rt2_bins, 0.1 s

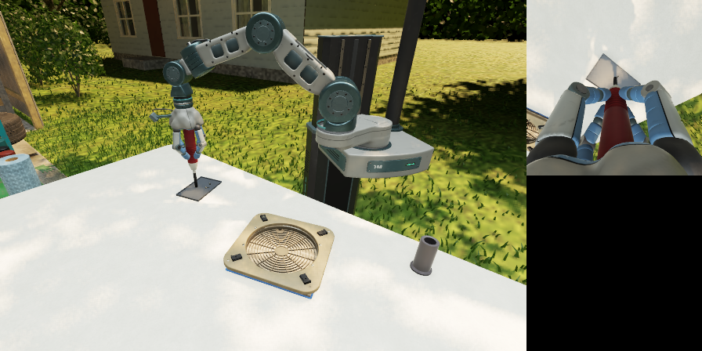R -41 -587 143, 1 2 -100, -75 66 1, 27, tips 0 -21 156, 24 0 156, 0 26 156, -23 0 157. Base. Camera 879 -498 523, -87 15 -47, 17 98 0

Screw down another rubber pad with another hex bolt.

0 132 123 128 127 128 142 235 128 128 128 128 128 128 128 128 128 128 128 128 128 128 128
